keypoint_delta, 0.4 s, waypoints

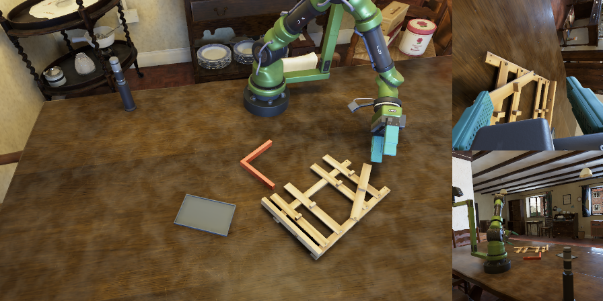R 397 645 549, -20 51 -84, -11 -86 -49, 94. Camera 1508, -3 74 67, 100 4 0

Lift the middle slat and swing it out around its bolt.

R465482438509508541511604547
